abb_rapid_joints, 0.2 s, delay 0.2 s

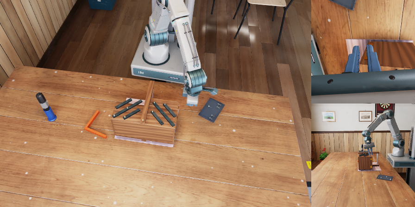R joints -28 24 4 106 6 60 -65, 419 252 975, -22 0 -98, 97 8 -22, 13. Torso joints 507. Base. Camera 1179 246 1937, -59 -13 -80, -22 98 0
MoveAbsJ [-28.2,23.9,4.3,106.5,5.9,60.4,-65.3], vmax, fine, tool0;
g_MoveTo 12.8;
Set_torso [507.5];
Set_base [0.0,0.0,0.0];

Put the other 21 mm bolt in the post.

MoveAbsJ [-44.8,37.5,0.9,93.9,-0.2,71.9,-38.3], vmax, fine, tool0;
